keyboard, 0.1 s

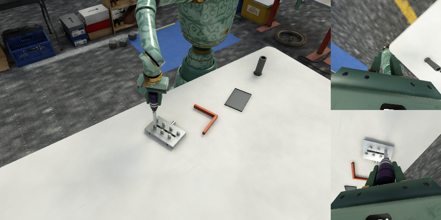R -45 706 692, 0 100 1, -98 0 20, 37. L 785 644 1425, 0 100 1, -41 1 -91, 24. Base. Camera 911, 0 74 67, 100 0 0

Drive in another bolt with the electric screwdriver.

R> x10
